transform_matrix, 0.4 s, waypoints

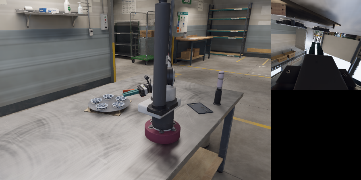R 345 -107 92, 52 84 -16, -85 51 -7, 6. Camera -425 704 510, 61 -72 -33, -77 -64 -1
matrix: -0.023 -0.855 0.519 0.345 -0.170 0.514 0.840 -0.107 -0.985 -0.069 -0.157 0.092; gripper: 0.006

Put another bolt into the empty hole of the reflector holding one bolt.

matrix: -0.019 -0.867 0.497 0.352 -0.112 0.496 0.861 -0.097 -0.993 -0.040 -0.107 0.075; gripper: 0.005
